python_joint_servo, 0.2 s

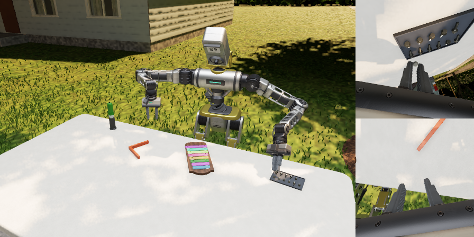R joints 87 80 -82 122 -88 94 25, 349 -330 153, 0 0 -100, 31 -95 0, 40. L joints -4 67 -7 109 -136 44 -9, 487 414 49, 72 0 -69, 43 79 44, 11. Torso joints 345. Base. Camera 1642 364 835, -84 -34 -43, -37 93 -2
right.servo_j([1.521, 1.388, -1.430, 2.135, -1.532, 1.649, 0.438])
right.gripper.move(0.040)
left.servo_j([-0.072, 1.174, -0.131, 1.895, -2.369, 0.770, -0.153])
left.gripper.move(0.011)
torso.move(0.345)
base.move(0.000, 0.000, 0.000)

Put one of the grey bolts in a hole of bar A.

right.servo_j([1.521, 1.388, -1.430, 2.134, -1.531, 1.648, 0.437])
left.servo_j([0.140, 1.099, -0.317, 1.975, -2.482, 0.986, -0.237])
left.gripper.move(0.008)
